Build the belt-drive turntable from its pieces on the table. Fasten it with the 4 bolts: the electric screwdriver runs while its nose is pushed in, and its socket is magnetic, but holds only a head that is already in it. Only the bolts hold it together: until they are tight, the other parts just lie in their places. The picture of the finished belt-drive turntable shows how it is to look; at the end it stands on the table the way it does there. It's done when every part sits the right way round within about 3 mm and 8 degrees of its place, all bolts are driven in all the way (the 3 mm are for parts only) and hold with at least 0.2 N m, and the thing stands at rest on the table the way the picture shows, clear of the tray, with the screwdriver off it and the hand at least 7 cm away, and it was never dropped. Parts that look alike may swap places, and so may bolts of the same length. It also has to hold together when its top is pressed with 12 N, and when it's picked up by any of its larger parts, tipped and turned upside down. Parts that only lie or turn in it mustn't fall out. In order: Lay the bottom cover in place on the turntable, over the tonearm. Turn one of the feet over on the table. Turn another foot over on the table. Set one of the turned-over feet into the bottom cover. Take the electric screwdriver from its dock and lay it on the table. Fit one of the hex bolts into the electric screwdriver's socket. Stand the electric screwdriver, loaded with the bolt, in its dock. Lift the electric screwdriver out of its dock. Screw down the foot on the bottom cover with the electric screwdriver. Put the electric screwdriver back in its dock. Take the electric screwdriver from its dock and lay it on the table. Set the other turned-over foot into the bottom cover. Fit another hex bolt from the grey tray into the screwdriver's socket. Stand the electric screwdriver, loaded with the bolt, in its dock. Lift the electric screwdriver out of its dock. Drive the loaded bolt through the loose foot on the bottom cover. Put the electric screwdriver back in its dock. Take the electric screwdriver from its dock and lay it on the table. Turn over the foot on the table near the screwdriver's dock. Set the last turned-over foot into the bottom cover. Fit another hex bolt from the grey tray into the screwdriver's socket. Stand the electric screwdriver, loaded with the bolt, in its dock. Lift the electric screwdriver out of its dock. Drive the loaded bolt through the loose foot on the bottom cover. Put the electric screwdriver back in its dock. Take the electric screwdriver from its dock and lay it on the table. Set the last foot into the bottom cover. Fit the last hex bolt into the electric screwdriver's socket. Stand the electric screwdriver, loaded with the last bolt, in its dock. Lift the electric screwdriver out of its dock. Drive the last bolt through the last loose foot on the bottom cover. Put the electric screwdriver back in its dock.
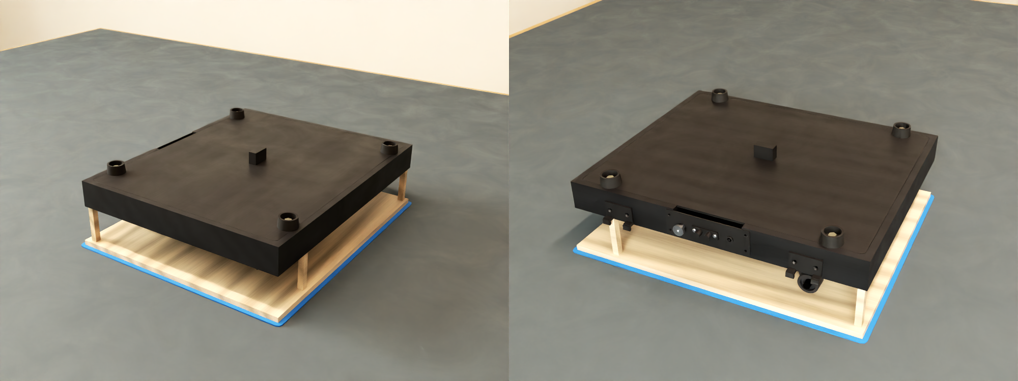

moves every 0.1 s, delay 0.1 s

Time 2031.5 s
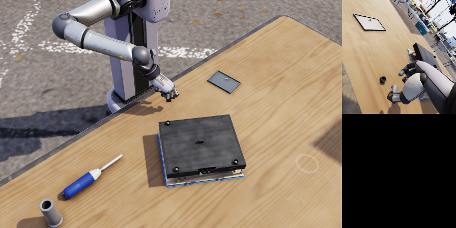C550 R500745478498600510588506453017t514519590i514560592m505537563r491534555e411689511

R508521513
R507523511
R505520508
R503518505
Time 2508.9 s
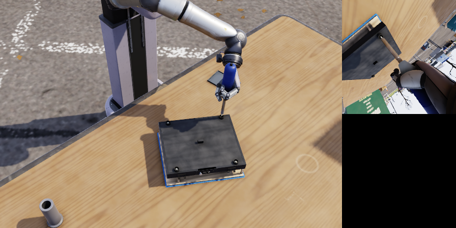C550 R540705440425531441566545440000t532551587i517531568m504530567r492527562e490651497

Ri500506476m501508475r500509476
Ri499506475m501507474r500509475
Ri499506476m501508475r500509476
Ri499506475m501508474r500509475
Ri500506476m501508475r500509476
Ri500506475m501507474r500509475
Ri500506476m501508475r500509476
Ri500506475m501508474r500509475
Ri500506476m501508475r500509476
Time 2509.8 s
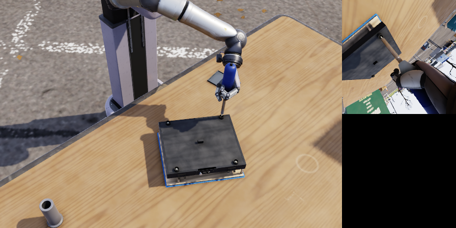C550 R540705440425531441566545440000t532551587i517531568m504530567r492527562e490651497

Ri499506475m501508474r500509475
Ri499506476m501508475r500509476
Ri499506475m501508474r500509475
Ri500506476m501508475r500509476
Ri500506475m501508474r500509475
Ri500506476m501508475r500509476
Ri500506475m501508474r500509475
Ri500506476m501508475r500509476
Ri499506475m501508474r500509475
Ri499506476m501508475r500509476
Ri499506475m501508474r500509475
Ri500506476m501508475r500509476
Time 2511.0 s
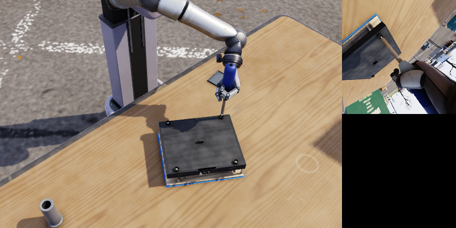C550 R540705440425531441566545440000t532551587i517531568m504530567r492527562e490651497

Rt496511494i500506475m501508474r500509475
Ri500506476m501508475r500509476
Ri500506475m501508474r500509475 B501499500
Ri500506476m501508475r500509476
Ri499506475m501508474r500509475
Ri499506476m501508475r500509476
